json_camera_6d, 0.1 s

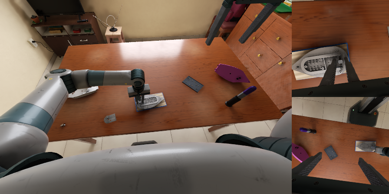R 312 -222 405, 0 51 86, -100 8 -5, 128. L -43 34 747, 0 51 86, -98 17 -11, 28. Base. Camera 695, 0 -50 -86
{"right": {"position": [0.312, -0.222, 0.405], "rotation": [0.096, 0.859, -0.503, -0.995, 0.083, -0.048], "gripper": 0.128}, "left": {"position": [-0.043, 0.034, 0.747], "rotation": [0.203, 0.845, -0.495, -0.979, 0.173, -0.106], "gripper": 0.028}, "base": [0.000, 0.000, 0.000]}

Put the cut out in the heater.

{"right": {"position": [0.312, -0.222, 0.405], "rotation": [0.096, 0.859, -0.503, -0.995, 0.083, -0.048], "gripper": 0.128}, "left": {"position": [-0.043, 0.034, 0.748], "rotation": [0.203, 0.844, -0.497, -0.979, 0.173, -0.106], "gripper": 0.030}, "base": [0.000, 0.000, 0.000]}
